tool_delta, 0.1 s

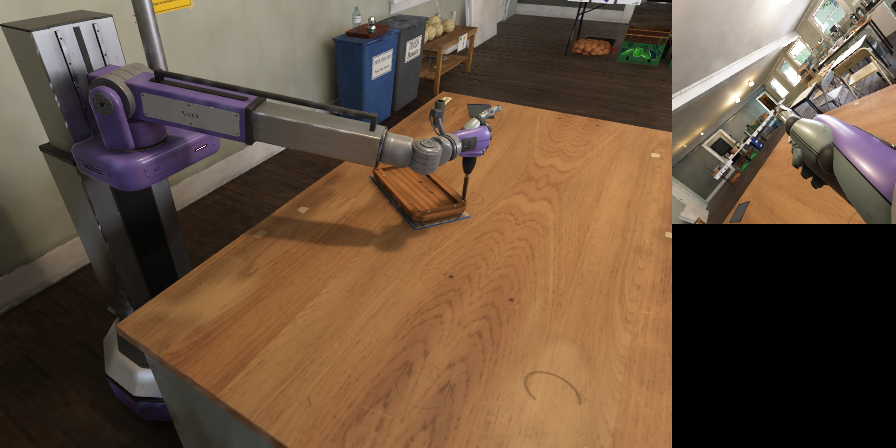R 352 455 1087, 25 5 97, 97 -4 -24, 0, tips 66 95 79, 22 34 69, 5 33 73, -11 31 73, -28 43 76. Base. Camera 698, -1 58 82, 100 2 0

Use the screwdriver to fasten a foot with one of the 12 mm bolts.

R500501500500500501500t499501500i500501496m500501495r500500495l500500499 B500500500
